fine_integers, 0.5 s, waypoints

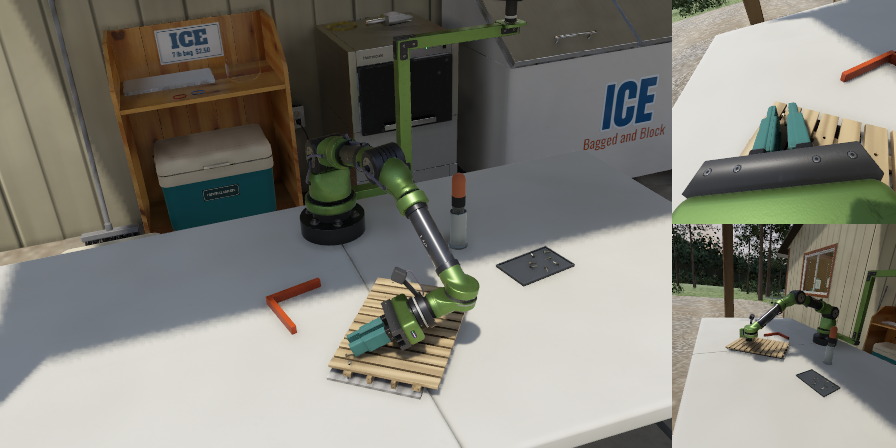R 529 -100 814, -12 -92 -37, -99 13 0, 15. Camera 1477 -346 1622, -85 20 -49, 27 96 -8
52864,-10005,81395,13706,-15588,9274,1512

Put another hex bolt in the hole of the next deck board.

50819,-5000,83135,14729,-18041,7762,2900
